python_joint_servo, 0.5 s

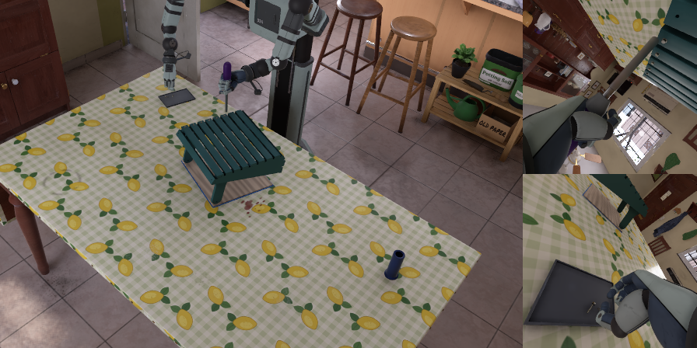R joints 113 22 -6 100 -30 6 -63, 496 -235 46, 0 1 -100, 75 66 0, 2, tips 15 29 90, 15 51 91, 5 36 62, -8 34 55. L joints 134 14 -5 113 -48 49 -140, 630 208 318, 94 34 -9, -34 94 7, 0, tips 29 -53 87, 16 -30 59, 5 -29 58, -8 -27 54. Torso joints 741. Base. Camera 1823 1338 1449, -58 -44 -69, -65 75 7
right.servo_j([1.976, 0.379, -0.105, 1.754, -0.532, 0.106, -1.094])
right.gripper.move(0.002)
right.move_thumb(0.015, 0.029, 0.090)
right.move_index(0.015, 0.051, 0.091)
right.move_middle(0.005, 0.036, 0.062)
right.move_ring(-0.008, 0.034, 0.055)
left.servo_j([2.342, 0.241, -0.093, 1.970, -0.839, 0.847, -2.451])
left.gripper.move(0.000)
left.move_thumb(0.029, -0.053, 0.087)
left.move_index(0.016, -0.030, 0.059)
left.move_middle(0.005, -0.029, 0.058)
left.move_ring(-0.008, -0.027, 0.054)
torso.move(0.741)
base.move(0.000, 0.000, 0.000)

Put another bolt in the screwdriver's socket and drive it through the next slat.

right.servo_j([2.018, 0.355, -0.030, 1.895, -0.308, 0.397, -0.761])
right.move_index(0.015, 0.050, 0.091)
left.servo_j([2.345, 0.241, -0.093, 1.972, -0.834, 0.844, -2.444])
left.move_thumb(0.029, -0.054, 0.086)
left.move_index(0.017, -0.038, 0.047)
left.move_middle(0.005, -0.038, 0.051)
left.move_ring(-0.009, -0.035, 0.044)
